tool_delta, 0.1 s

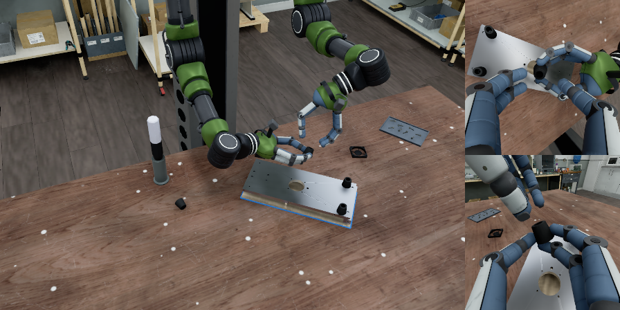R 214 771 843, 97 20 -11, -9 -9 -99, 9, tips 0 -17 145, 12 18 146, -12 0 143. L 233 724 861, -32 87 -38, -95 -29 15, 43, tips 0 31 145, 12 -30 146, -12 -30 146. Base. Camera 1683, 1 68 73, 100 -2 0

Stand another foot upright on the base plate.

R500500500500500500491t500507498i500488495m500500500 L501498511497500500501i500500500m500500500 B500500500
